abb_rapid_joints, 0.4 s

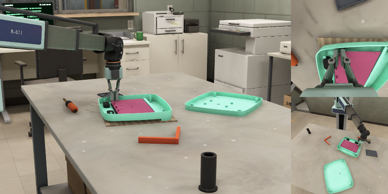R joints -37 80 159 159 -1 -80 135, 661 454 44, 0 0 -100, 99 -15 0, 6. Torso joints 675. Base. Camera 56 -1239 473, 40 89 -23, 91 -41 -1
MoveAbsJ [-36.9,80.1,158.9,158.8,-0.8,-80.1,135.5], vmax, fine, tool0;
g_MoveTo 5.5;
Set_torso [675.0];
Set_base [0.0,0.0,0.0];

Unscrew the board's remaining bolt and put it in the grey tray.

MoveAbsJ [-36.9,80.1,158.9,158.9,-0.8,-80.1,132.5], vmax, fine, tool0;
g_MoveTo 3.3;
